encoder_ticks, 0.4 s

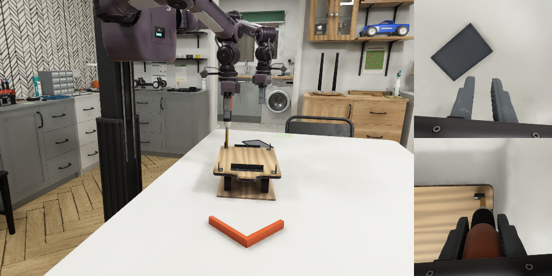R joints 94 16 -110 101 -71 0 155, 414 -24 211, 0 -1 -100, -34 94 -1, 34. L joints 97 57 -111 101 -74 1 -46, 467 291 225, -1 0 -100, -1 -100 0, 20. Torso joints 836. Base. Camera 778 -1045 395, -39 89 -25, 92 40 1
3113,2233,802,3203,1237,2044,3809,34,3147,2691,783,3198,1205,2057,1521,20,836,0,0,2048

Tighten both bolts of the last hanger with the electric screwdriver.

3124,2232,802,3207,1234,2054,3756,0,3149,2692,784,3200,1205,2057,1522,20,836,0,0,2048
